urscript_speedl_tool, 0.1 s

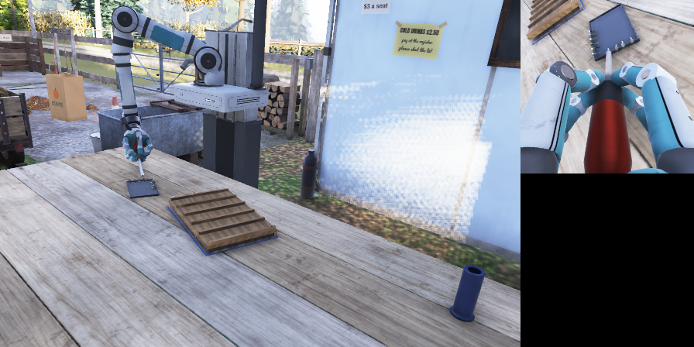R -454 469 1417, 37 38 -85, -30 91 28, 21, tips 0 -19 145, 19 -6 145, 11 15 145, -10 14 145, -16 -5 146. Base. Camera 1293, 2 34 94, 100 -5 0

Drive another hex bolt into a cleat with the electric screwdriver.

speedl(in_tool([0.004, 0.002, 0.007, 0.00, 0.00, 0.00]), a=5)
rq_move(245)
set_thumb([0.000, 0.010, 0.000])
set_index([-0.010, 0.009, -0.010])
set_middle([-0.009, -0.010, -0.010])
set_ring([0.000, 0.000, 0.000])
set_little([0.000, 0.000, 0.000])
set_base([0.000, 0.000, 0.00])
